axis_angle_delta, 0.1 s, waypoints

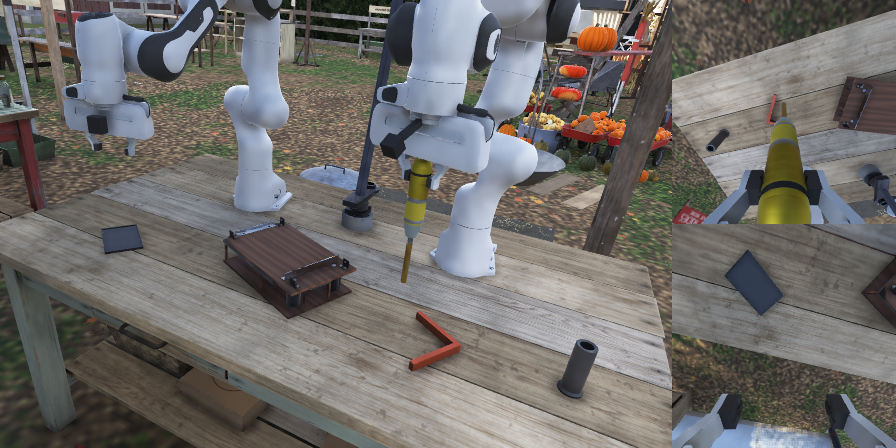R 560 -401 305, 0 0 -100, -26 97 0, 70. L 557 328 403, 1 0 -100, -26 -97 -1, 33. Camera 1263 511 648, -82 -38 -43, -45 89 8

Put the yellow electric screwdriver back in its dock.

right position: 0.0 0.0 0.1
left position: -0.6 5.4 0.1; rotation: 0.00 0.00 1.00 5.0; gripper: 0.0
